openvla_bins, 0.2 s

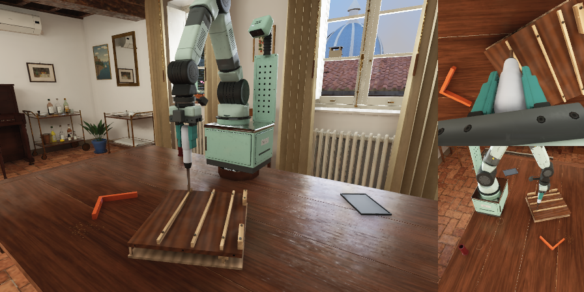R -105 -8 777, 2 96 27, 89 10 -45, 34. Camera 406, -1 -97 -24

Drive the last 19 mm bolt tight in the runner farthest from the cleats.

128 128 128 128 128 128 0
